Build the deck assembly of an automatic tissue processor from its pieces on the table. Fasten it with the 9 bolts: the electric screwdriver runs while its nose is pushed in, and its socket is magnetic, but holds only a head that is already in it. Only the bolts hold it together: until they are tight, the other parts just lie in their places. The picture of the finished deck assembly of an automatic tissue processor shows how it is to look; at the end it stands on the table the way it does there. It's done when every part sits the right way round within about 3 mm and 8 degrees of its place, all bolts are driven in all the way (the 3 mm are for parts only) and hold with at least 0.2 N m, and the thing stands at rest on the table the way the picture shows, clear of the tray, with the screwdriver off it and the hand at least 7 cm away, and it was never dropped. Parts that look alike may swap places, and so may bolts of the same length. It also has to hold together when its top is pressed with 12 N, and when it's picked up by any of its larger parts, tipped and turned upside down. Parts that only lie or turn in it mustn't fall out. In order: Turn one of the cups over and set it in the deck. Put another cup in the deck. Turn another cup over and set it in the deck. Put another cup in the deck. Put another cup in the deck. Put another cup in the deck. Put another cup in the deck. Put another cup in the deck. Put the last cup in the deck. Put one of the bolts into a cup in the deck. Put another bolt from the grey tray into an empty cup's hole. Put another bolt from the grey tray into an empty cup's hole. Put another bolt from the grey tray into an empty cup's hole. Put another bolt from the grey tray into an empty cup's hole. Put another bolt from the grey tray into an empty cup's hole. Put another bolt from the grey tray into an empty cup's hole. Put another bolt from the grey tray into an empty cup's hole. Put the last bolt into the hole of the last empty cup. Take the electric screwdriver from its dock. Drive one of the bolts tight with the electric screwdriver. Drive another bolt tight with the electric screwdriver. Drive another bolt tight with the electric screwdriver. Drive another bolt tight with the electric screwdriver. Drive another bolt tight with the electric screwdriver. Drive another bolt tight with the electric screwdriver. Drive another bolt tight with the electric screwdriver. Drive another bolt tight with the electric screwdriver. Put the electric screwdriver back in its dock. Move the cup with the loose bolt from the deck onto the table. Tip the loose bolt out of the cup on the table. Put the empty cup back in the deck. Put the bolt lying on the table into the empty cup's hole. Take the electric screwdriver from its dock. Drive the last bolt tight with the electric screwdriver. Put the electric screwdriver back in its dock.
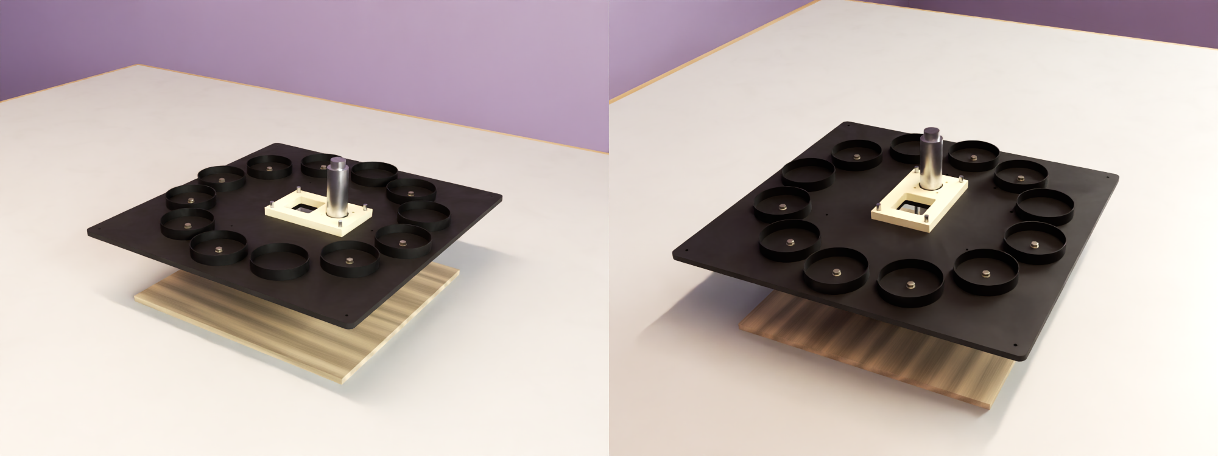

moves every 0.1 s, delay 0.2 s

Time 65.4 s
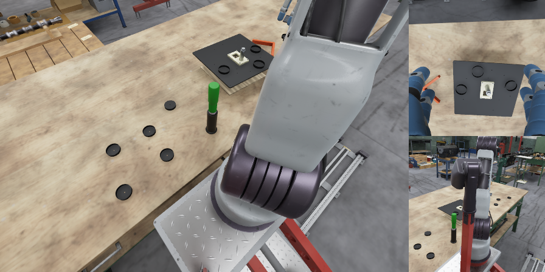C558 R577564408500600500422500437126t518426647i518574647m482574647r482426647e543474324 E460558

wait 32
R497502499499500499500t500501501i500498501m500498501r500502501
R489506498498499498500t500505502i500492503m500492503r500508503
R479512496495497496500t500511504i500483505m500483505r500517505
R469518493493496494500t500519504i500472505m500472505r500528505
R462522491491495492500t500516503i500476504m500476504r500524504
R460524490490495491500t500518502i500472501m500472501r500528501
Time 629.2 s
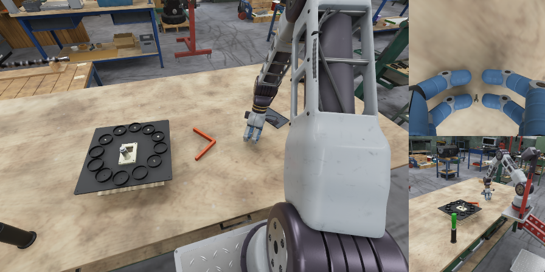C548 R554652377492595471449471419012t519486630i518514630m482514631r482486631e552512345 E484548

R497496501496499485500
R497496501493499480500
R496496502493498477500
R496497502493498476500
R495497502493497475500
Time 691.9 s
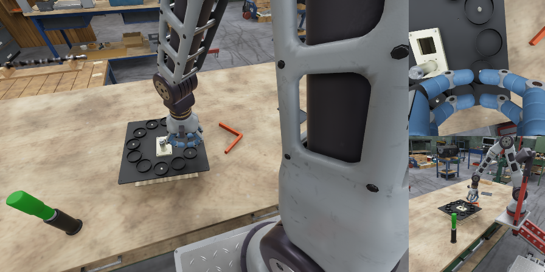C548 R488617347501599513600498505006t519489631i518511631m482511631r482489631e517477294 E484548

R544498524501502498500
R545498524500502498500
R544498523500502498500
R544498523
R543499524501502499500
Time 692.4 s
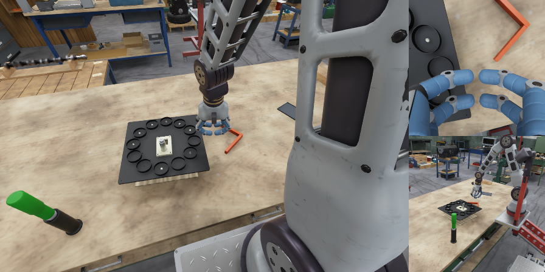C548 R512616360504599513600496501006t519489631i518511631m482511631r482489631e527477299 E484548

R543500526501502498500
R542501525500502498500
R542500524500502498500
R542500524
R543499524501502499500
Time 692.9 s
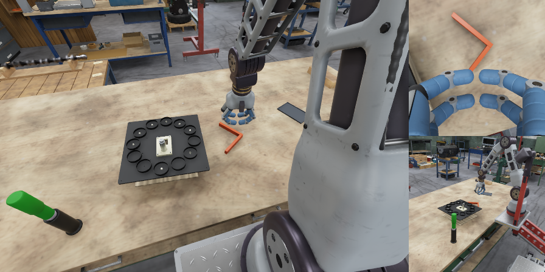C548 R535616373506599513600494498006t519489631i518511631m482511631r482489631e536479306 E484548

R544499524501502499500
R544500524500502498500
R544501525500502498500
R544500525
R544500524501502499500
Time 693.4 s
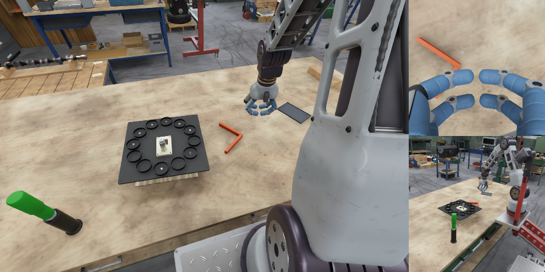C548 R558616386508599513600492495006t519489631i518511631m482511631r482489631e546483314 E484548

R544501523500502498500
R543502524500502498500
R542503524
R542503524501502499500
R543503523501502498500
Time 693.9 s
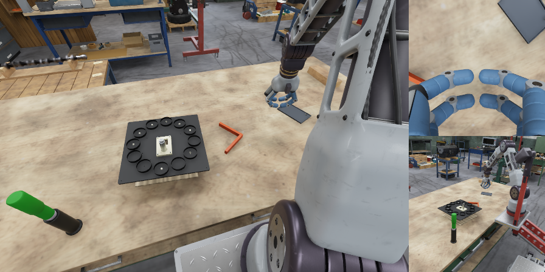C548 R581616399511599513599491491006t519489631i518511631m482511631r482489631e557490322 E484548

R544503522500502498500
R544503521500502498500
R544504522t500501500m500499500r500501500
R542506523501502499500
R542509524500502499500
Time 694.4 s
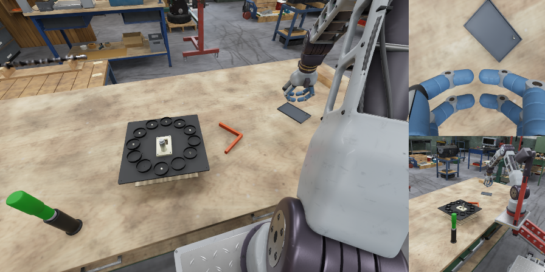C548 R604618411513598512599488488006t519489631i518511631m482511631r482489631e568500331 E484548

R541511523500502498500
R542515523500502498500
R541518523501502498500
R535526520501502499500
R524535514501502499500
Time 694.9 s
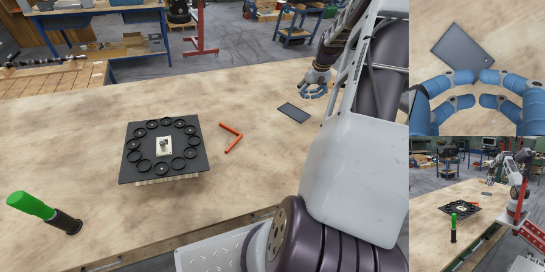C548 R627623424515598511598487485005t519490631i518511631m482510631r482490631e580516340 E484548

R514544507
R506548502500501499500
R502543500
R500532501
R500518501501500499500
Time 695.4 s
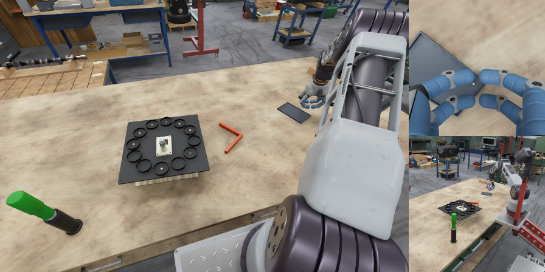C548 R636645429516598511597486482005t519490631i518511631m482510631r482490631e588536348 E484548

R499509500
hold
hold
hold
hold
hold
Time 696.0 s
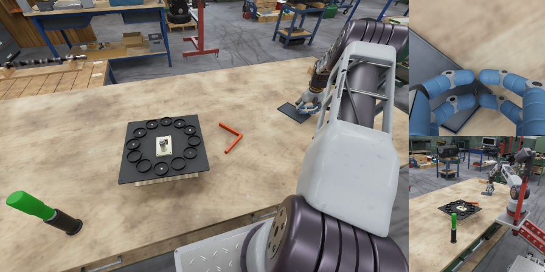C548 R636651429517598512597485482005t519490631i518511631m482510631r482490631e588541350 E484548

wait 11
R500500501
R500500503502498499500
R500501504504496499500
R500502504504496499500
R501505503503497500500
R500505502
R500504500
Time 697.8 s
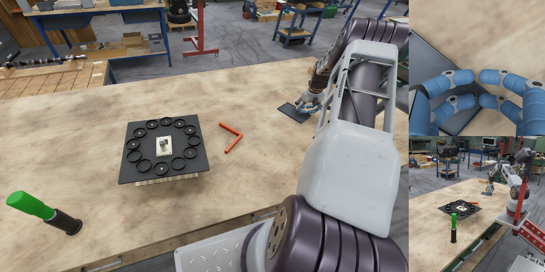C548 R637652430518597516598484485005t519490631i518511631m482510631r482490631e589540349 E484548

R500502500
Rt499502500i500498500m500498500r500502500
Rt499505500i500495500m500495500r500505500
Rt500505500i500495500
Rt500504500i500495500m500496500r500505500
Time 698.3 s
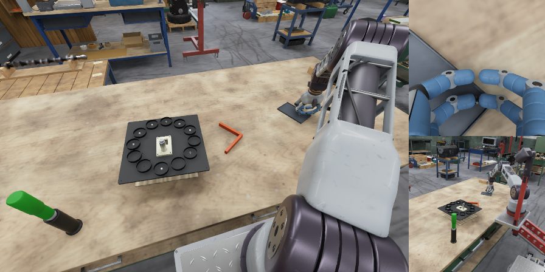C548 R637654431517597518598485486004t519490631i518510631m482510631r482490631e589541349 E484548

Rt500502498i500496498m500497498r500503498
hold
Rt500501498r500503497
hold
hold
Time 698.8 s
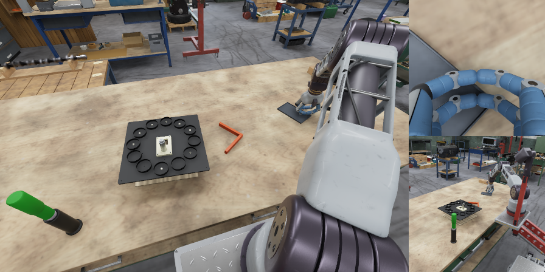C548 R637653431517597518598485486000t518494631i518507631m482507631r482493631e589541349 E484548

hold
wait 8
R499500500
R497496499500498500500
R494490497500495501500
R482488490499487504500
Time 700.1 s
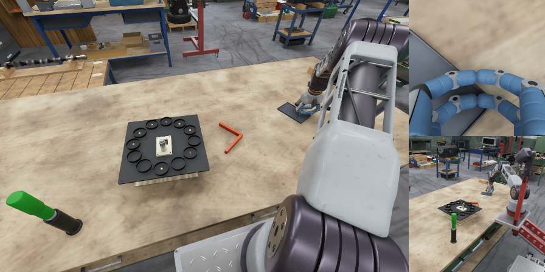C548 R636653431517597518598485486000t518494631i518506631m482507631r482493631e589541349 E484548

R469490483498479507500
R460490478497473508500
R457492476496469508500
R455495474495468509500
R455498473494468509500
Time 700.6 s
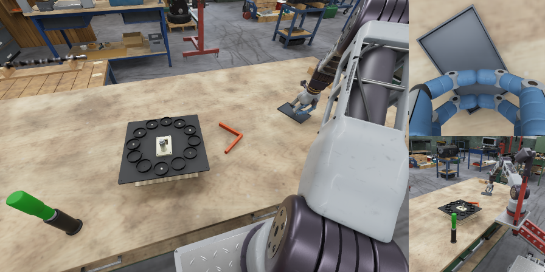C548 R622648423502598518598494520000t518494631i518506631m482507631r482493631e587530346 E484548

R456500473493469508500
R457501473492469507500
R457503473491468506500
R457506473490468505500
R457510473490469504500
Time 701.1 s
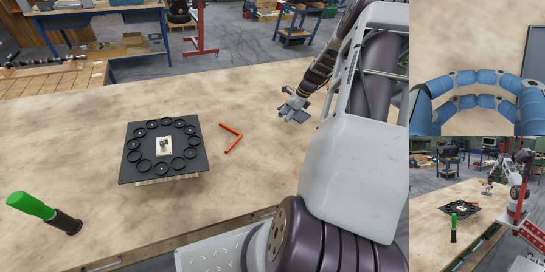C548 R598647408483599502570511570000t518494631i518506631m482507631r482493631e581522344 E484548

R458512472490470503500
R466511476492476502500
R476508482494483501500
R487504490496491500500
R495501496498496500500
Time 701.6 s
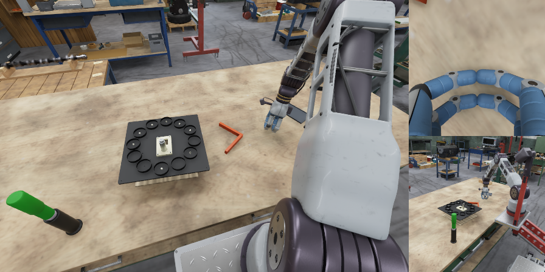C548 R578652394483596478527526593000t518494631i518506631m482507631r482493631e570522348 E484548

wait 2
R500500501
Ri500498498
R499502500
R499504500t500501499i500498499r500502499
R499504500i500499499m500498499
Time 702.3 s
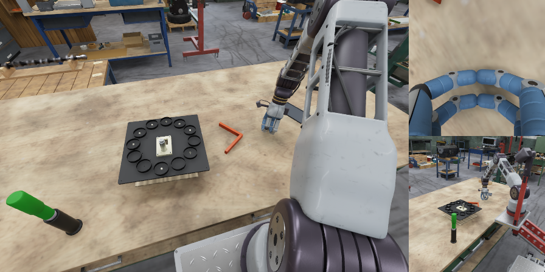C548 R575653392485595474521529593000t518494630i518506631m482507631r482493631e568522349 E484548

R500503500
hold
R500501500
R500500500
hold
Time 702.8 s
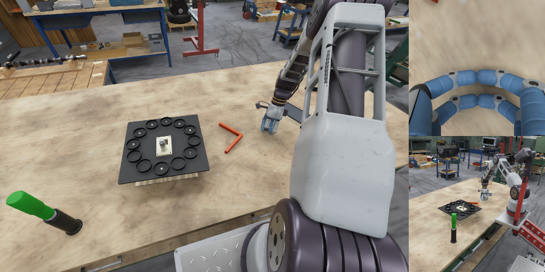C548 R575654392485595474521529593000t518494630i518507630m482507631r482493631e568523349 E484548

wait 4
Rt500499500i500500499m500500499r500500499
Rt500497500i500502500m500502499r500498499
Rt500496500i500504500m500504500r500496500
Ri500503501
hold
Rt500498500i500502500m500503500r500498500
R500500500t500496500i500504500m500506500r500496500
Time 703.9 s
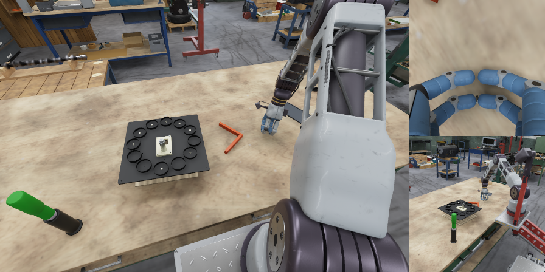C548 R575654392485595474521529593004t518490630i518510630m482509630r482490630e568523349 E484548

R500499500m500506501r500497500
Rm500506501
R500499500i500501500m500503501
Rm500499500
hold
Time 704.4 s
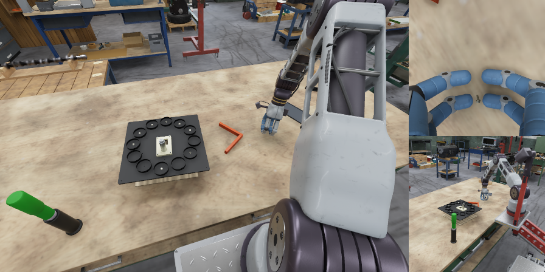C548 R575654392485595474521529593012t518486630i518514631m482516631r482486631e568523349 E484548

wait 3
R500500500501500501500
R501498500502500504500
R502496499504501509500
R502496499508501516500
R503496498510501520500
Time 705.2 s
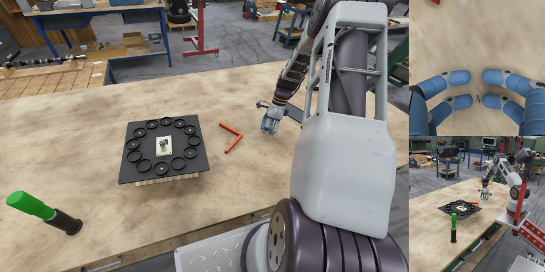C548 R575653392482595475521528594013t518486630i518514631m482514631r482486631e569522348 E484548

R504497498511502522500
R505497498511503523500
R505497498512503523500
R505498499511504522500
R505499499510504522500
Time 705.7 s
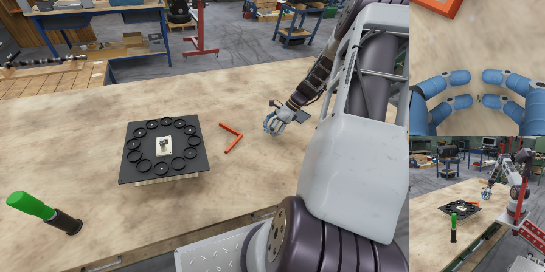C548 R576651392450586492516518597013t518486630i518514631m482514631r482486631e582523344 E484548

R506499499510504523500
R506499498511505523500
R505500498510505523500
R505500498509505523500
R505501498508505522500
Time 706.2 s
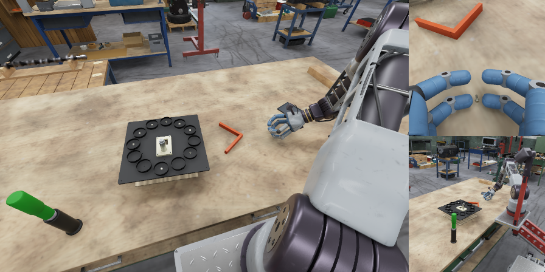C548 R578649392420559512518505598013t518486630i518514631m482514631r482486631e598534341 E484548

R504501499506504517500
R502501499504503512500
hold
hold
hold
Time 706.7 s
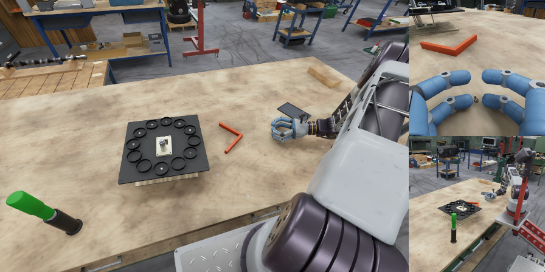C548 R580648392407527524525500597013t518486630i518514631m482514631r482486631e608550340 E484548

hold
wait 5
R500499501500496500500
R501498501500490500500
R501499500500486500500
R501500500499485500500
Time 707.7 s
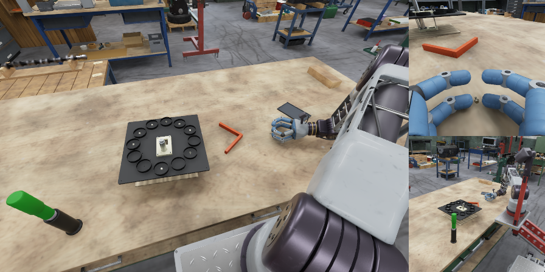C548 R580648392406526521521500598013t518486630i518514631m482514631r482486631e608551340 E484548

R500501500499489500500
hold
hold
hold
hold
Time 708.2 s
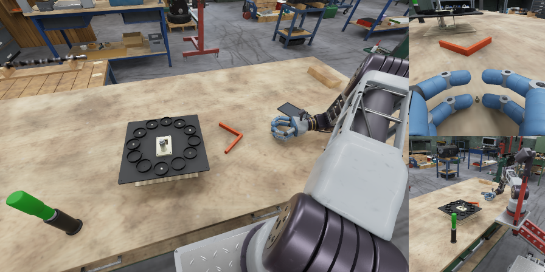C548 R580648391404526503504501600013t518486630i518514631m482514631r482486631e606557343 E484548

hold
R500502500501499500500
R499503500500498500500
R499503500500498499500
R500502500
R500502500
hold
R500501500
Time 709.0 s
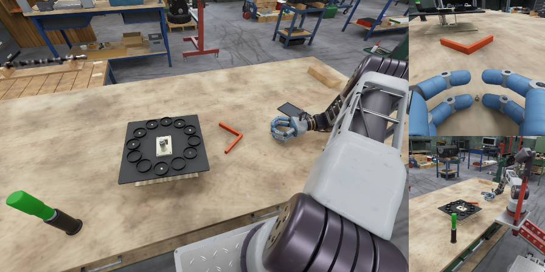C548 R580649391404527501501500600013t518486630i518514631m482514631r482486631e605558344 E484548

R500502499
R500502499
R500500500
hold
hold
